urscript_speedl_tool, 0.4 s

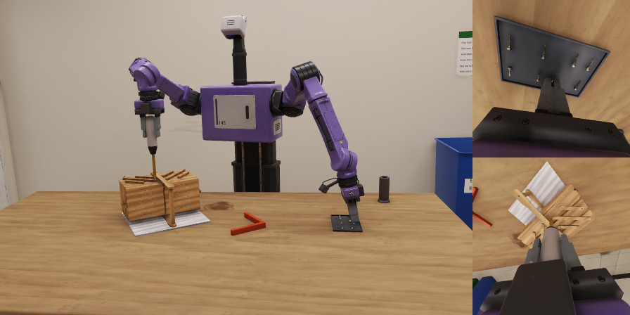R -316 242 1551, 0 100 0, -99 0 15, 35. L 392 547 1432, 19 98 -1, 8 0 100, 3. Base. Camera 1324, -1 21 98, 100 4 0

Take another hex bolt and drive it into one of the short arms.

speedl(in_tool([0.000, 0.000, 0.000, 0.00, 0.00, 0.00]), a=5) # right
rq_move(251) # right
speedl(in_tool([0.003, -0.002, 0.003, 0.01, 0.34, 0.00]), a=5) # left
rq_move(237) # left
set_base([0.000, 0.000, 0.000])
